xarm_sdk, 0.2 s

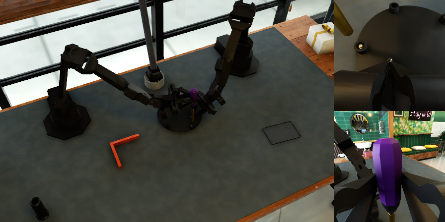R 342 36 199, 33 94 -11, 94 -33 1, 30. L 295 66 21, 2 -61 -79, -100 -4 0, 2. Camera 1222 -504 1310, -59 28 -76, 43 90 0
right.set_servo_cartesian([341.7, 35.6, 198.7, 173.7, -83.7, 76.8])
right.set_gripper_position(380)
left.set_servo_cartesian([294.9, 66.2, 21.3, 179.9, -37.9, -87.9])
left.set_gripper_position(21)

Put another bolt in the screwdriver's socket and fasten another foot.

right.set_servo_cartesian([341.6, 35.7, 200.0, 173.7, -83.7, 76.8])
right.set_gripper_position(252)
left.set_servo_cartesian([294.8, 66.4, 21.4, 179.9, -37.9, -88.0])
left.set_gripper_position(0)
